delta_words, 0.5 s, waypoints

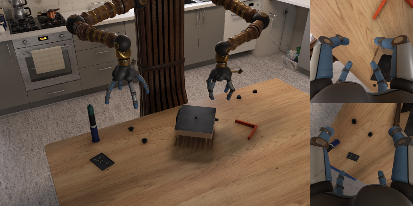R -170 773 1370, 0 100 0, 43 0 -90, 195, tips 0 -110 179, 109 0 179, 0 109 179, -109 0 179. L 348 906 1596, 1 100 0, 66 0 -75, 105, tips 0 64 179, 61 0 179, 0 -61 179, -60 0 179. Base. Camera 1832, -2 51 86, 100 4 0

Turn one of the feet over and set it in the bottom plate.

R right 0t500500500i500500500m500500500r500500500 L right 62 down 13 away 70 ccw 21 close 28t500484500i485500500m500514500r514500500 B500500500
